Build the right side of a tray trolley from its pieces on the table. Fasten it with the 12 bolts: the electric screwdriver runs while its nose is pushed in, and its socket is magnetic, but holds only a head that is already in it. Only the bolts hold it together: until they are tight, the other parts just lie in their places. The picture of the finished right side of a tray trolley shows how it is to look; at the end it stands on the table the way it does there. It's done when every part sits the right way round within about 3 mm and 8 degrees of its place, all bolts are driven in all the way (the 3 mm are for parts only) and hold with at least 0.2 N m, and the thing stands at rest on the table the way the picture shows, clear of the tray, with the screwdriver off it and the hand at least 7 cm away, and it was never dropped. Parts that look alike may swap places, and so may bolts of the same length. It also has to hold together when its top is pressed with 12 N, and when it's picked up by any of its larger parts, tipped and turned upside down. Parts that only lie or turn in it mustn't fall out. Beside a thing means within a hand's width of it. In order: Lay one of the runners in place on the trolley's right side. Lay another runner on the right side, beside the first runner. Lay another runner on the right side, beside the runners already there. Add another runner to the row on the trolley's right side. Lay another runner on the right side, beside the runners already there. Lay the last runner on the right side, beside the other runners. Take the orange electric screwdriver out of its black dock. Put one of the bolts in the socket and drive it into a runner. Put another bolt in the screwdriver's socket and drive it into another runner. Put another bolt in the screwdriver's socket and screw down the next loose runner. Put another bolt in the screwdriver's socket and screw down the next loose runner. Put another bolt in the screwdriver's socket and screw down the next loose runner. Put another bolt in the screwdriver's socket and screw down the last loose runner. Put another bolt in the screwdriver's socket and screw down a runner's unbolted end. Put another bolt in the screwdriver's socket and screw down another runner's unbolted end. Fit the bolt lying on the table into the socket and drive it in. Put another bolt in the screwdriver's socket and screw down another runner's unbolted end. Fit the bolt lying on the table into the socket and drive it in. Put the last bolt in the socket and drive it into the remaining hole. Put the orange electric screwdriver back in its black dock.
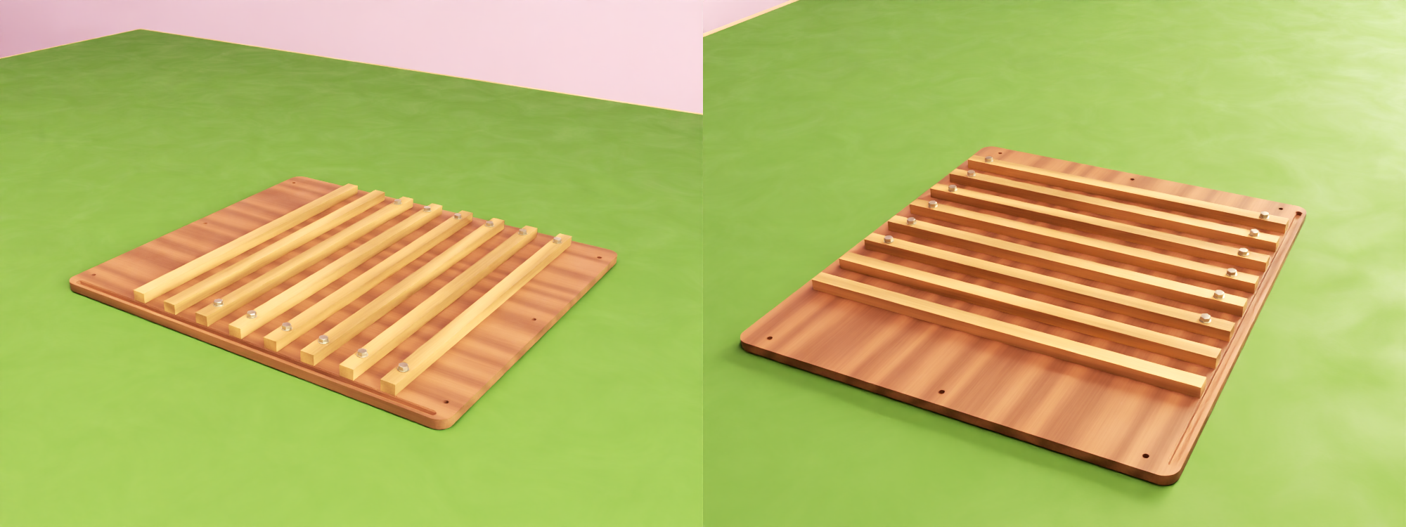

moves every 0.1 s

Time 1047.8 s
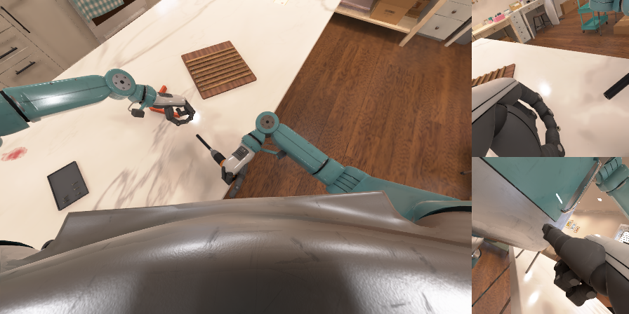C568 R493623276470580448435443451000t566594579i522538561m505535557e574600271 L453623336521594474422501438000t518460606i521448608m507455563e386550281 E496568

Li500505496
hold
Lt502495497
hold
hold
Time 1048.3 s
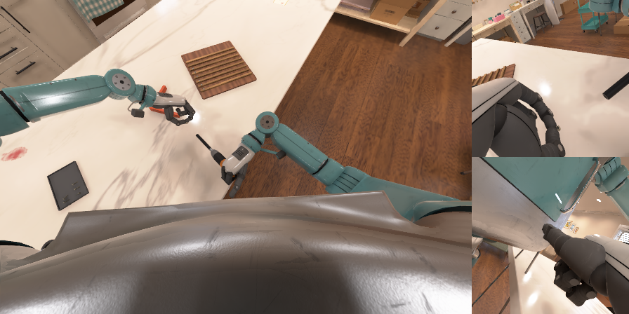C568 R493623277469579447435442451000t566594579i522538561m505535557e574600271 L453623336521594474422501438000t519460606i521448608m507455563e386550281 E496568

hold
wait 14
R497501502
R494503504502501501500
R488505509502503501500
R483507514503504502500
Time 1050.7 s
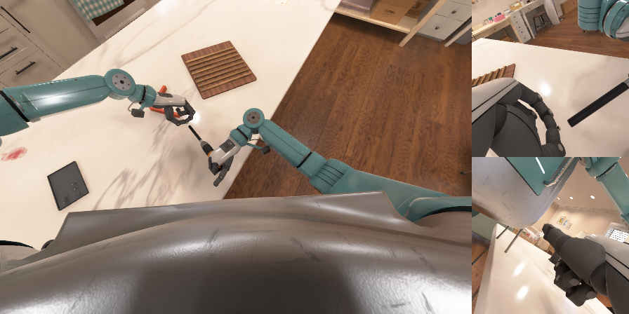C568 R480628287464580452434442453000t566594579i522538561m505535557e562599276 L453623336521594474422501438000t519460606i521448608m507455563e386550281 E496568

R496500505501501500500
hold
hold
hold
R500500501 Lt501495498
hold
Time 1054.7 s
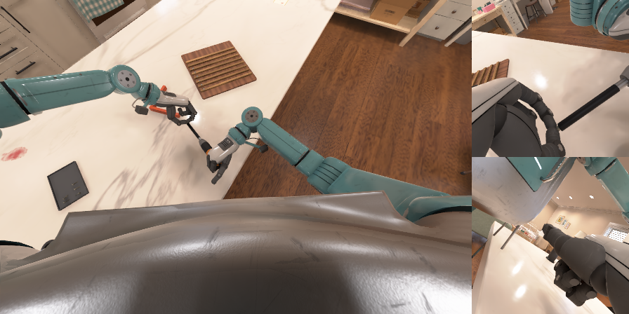C568 R479628288462580453434442453000t566594579i522538560m505535557e561599276 L453623335513595472420493440000t519460606i521448608m507455563e388548284 E496568

L501501499502500498500
L502502500500500500500
L502502500498500502500
L502502500497501503500
L502502501497501504500e507494508
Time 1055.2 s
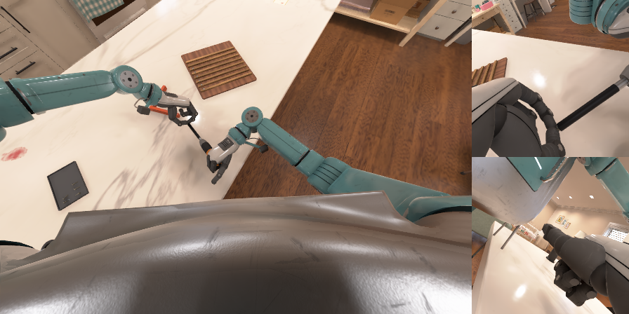C568 R479628288462580453433442453000t566594579i522538560m505535557e562599276 L454624335511595470420491440000t519460606i521448608m507455563e389548284 E496568

L501501500498501504500
L500500500498500503500
L499499499501499498500
L499499498506499492500
L499499498506499493500
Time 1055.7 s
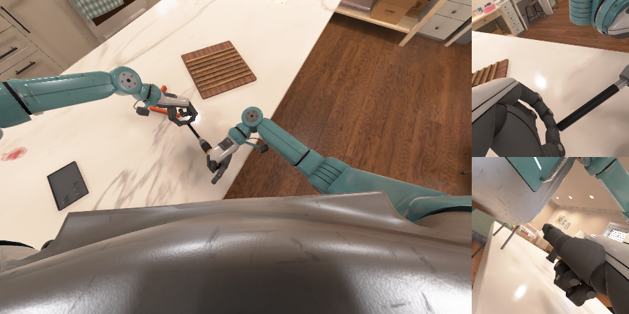C568 R479628288462580453433442453000t566594579i522538560m505535557e562599276 L454624335515595473420495440000t519460606i521448608m507455563e388548284 E496568

L500499499503499497500t502495498
hold
hold
L500500500
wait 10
L500500500
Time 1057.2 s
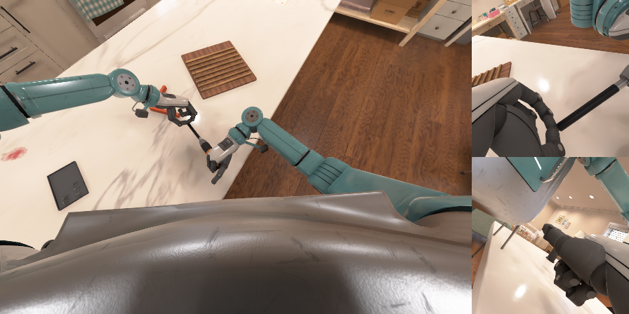C568 R479628288462580453433442453000t566594579i522538560m505535557e562599276 L454624335516595474421497439000t519460606i521448608m507455563e387548283 E496568

L499500501
L499501502
L498501503
L498499502
L499499501
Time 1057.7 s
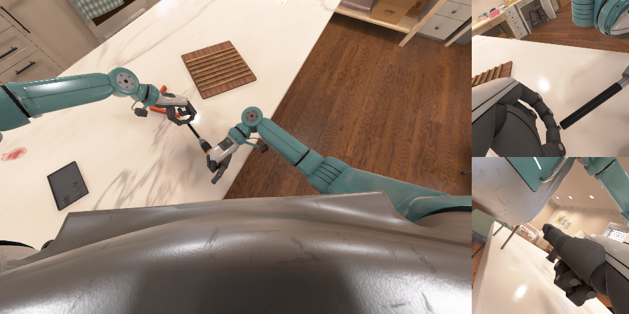C568 R479628288463580453433442453000t566594579i522538560m505535557e561599276 L453624336516595474421497439000t519460606i521448608m507455563e387549283 E496568

hold
hold
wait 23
L500500499500501500500
L501500499500502501500
L501500499499502502500
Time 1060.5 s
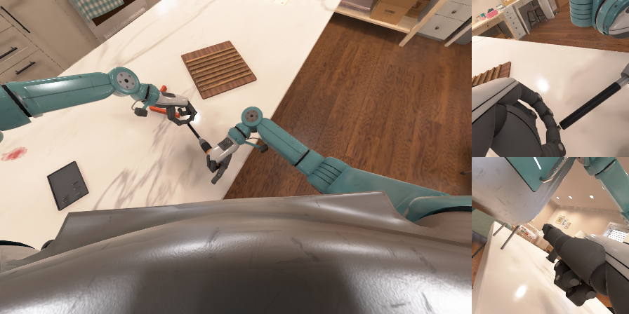C568 R479628288463580453433442453000t566594579i522538560m505535557e561599276 L454624336515595474420496441000t519460606i521448608m507455563e387549283 E496568

L501499498
L501499499500500500500
L500500499
hold
L501501500
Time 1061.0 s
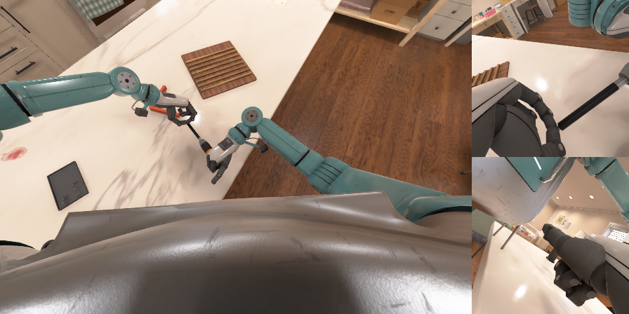C568 R479628288463580453433442453000t566594579i522538560m505535557e561599276 L454624335514595474420496441000t519460606i521448608m507455563e388548283 E496568

L502501500500500501500
L502501500499500502500
hold
L500499499499500501500
L499499499500500500500
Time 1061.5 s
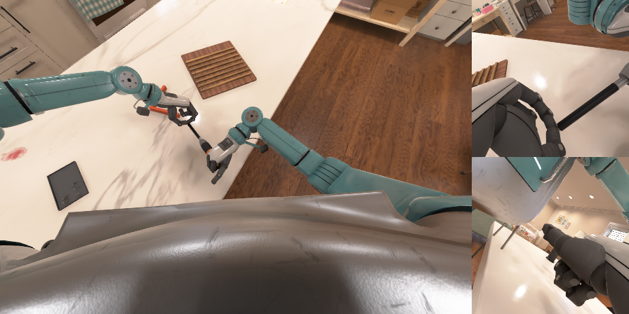C568 R479628288462580453433442453000t566594579i522538560m505535557e562599276 L454624335512595472420493441000t519460606i521448608m507455563e388548284 E496568

L499498499501500498500
L499498498502500497500
L499498498503499496500
L500499499503499496500
L500501500502499497500
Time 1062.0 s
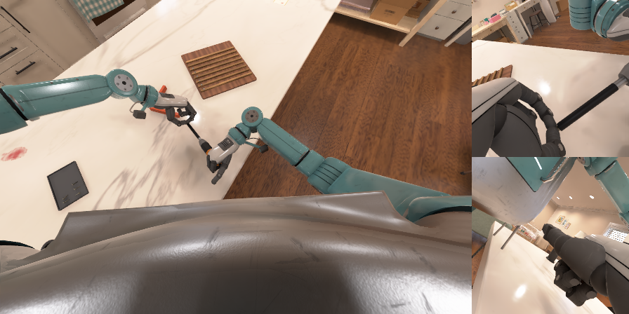C568 R479628288462580454434442453000t566594579i522538560m505535557e562599276 L454623335518596477420500440000t519460606i521448608m507455563e386549281 E496568

L501501500498501502500
L502501500494502508500
L503501501495501508500
L501501500
hold
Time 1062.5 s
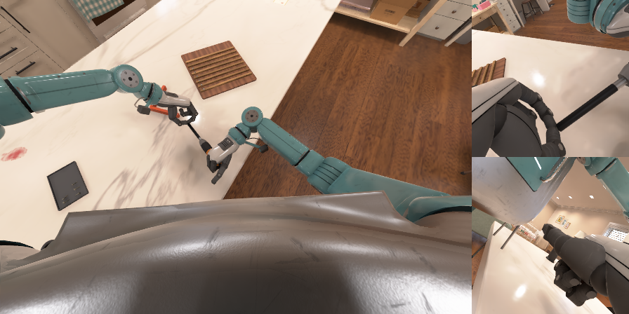C568 R479628288462580453433442453000t566594579i522538560m505535557e561599276 L454624335510595471420491441000t519460606i521448608m507455563e389547285 E496568

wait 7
Li500506496
hold
hold
hold
hold
Lt501496498i500505496
Lt500499500i500502499
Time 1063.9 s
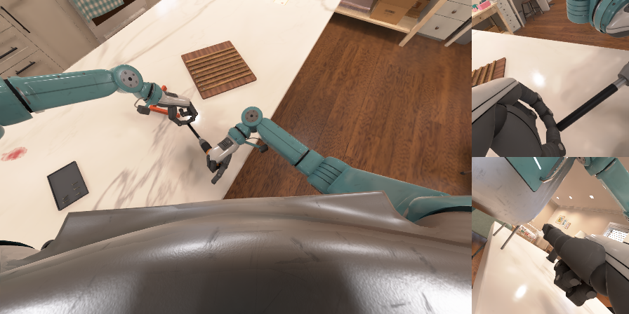C568 R479628288463580453433442453000t566594579i522538560m505535557e561599276 L454624335510595471420491441000t519460606i521448608m507455563e389547285 E496568

Lt500501500i500499500
hold
Lt500502500i500497500
Lt500504500i500495500m500500501
Lt499505500i499494500m500501505
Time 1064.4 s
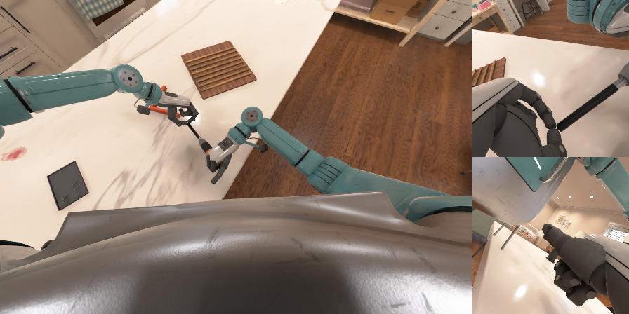C568 R479628288463580453433442453000t566594579i522538560m505535557e561599276 L454624335510595471420491441000t519463606i521444608m507455563e389547285 E496568

Lm500502507
Lt499502500i499497500m500502508
Li498499500m499500506
Lt499500500m499500504
Lm500500503
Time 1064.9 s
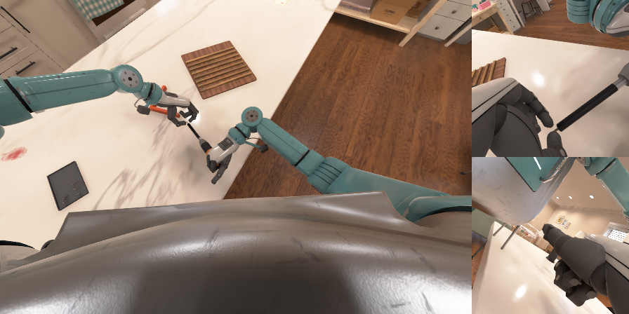C568 R479628288463580453433442453000t566594579i522538560m505535557e561599276 L454624335510595471420491441002t518466606i518440608m506457574e389547285 E496568

hold
hold
hold
hold
hold
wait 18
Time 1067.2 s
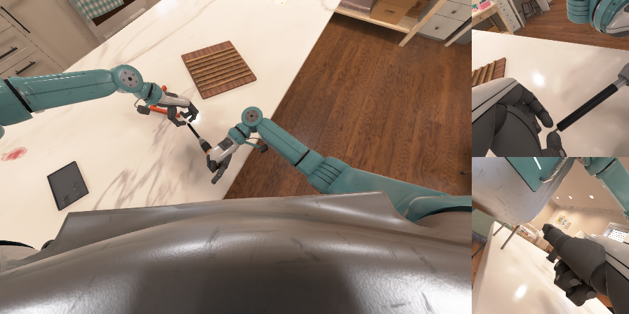C568 R479628288463580453433442453000t566594579i522538560m505535557e561599276 L454624335510595471420491441002t518466606i518440608m507457574e389547285 E496568

hold
hold
hold
hold
hold
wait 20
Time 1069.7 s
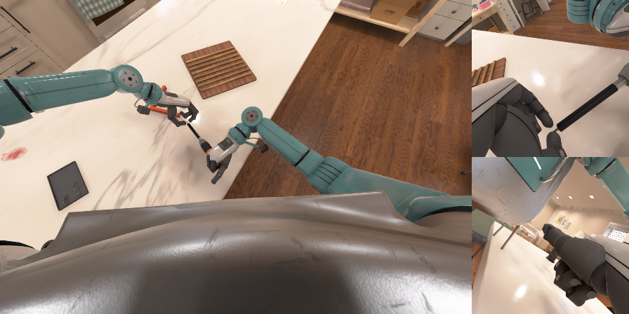C568 R479628288463580453433442453000t566594579i522538560m505535557e561599276 L454624335510595471420491441002t518466606i518440608m507457574e389547285 E496568

hold
hold
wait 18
L500499500
R502499498 L500496499e500495501
R504498495 L499492498
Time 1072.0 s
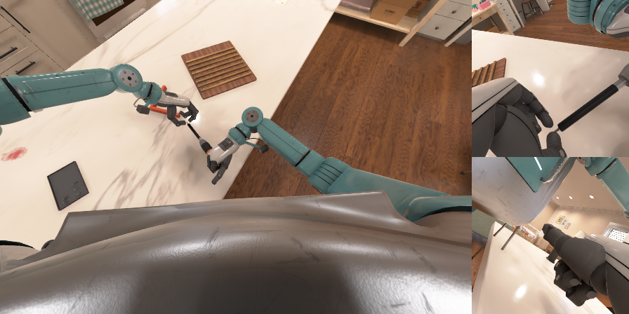C568 R480628288463580453433442453000t566594579i522538560m505535557e562599276 L454624335510595471420491441002t518466606i518440608m507457574e389547285 E496568

R507498491 L498486496
R509496489499501500500 L497483495
R512491489497502500500 L496482495
R514485493493505500500 L496484495
R514477500488508500500 L497488497
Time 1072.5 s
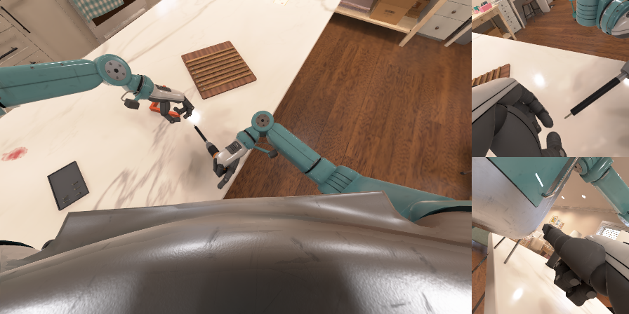C568 R485624283461578450431440459000t566594579i522538560m505535557e569601271 L452615333510595471420491441002t518466606i518440608m507457574e385542282 E496568

R513469509483511500500 L499493498499501500500
R513462517479514500500
R513459524477515501500
R514460528477515501500
R513462531478515500500
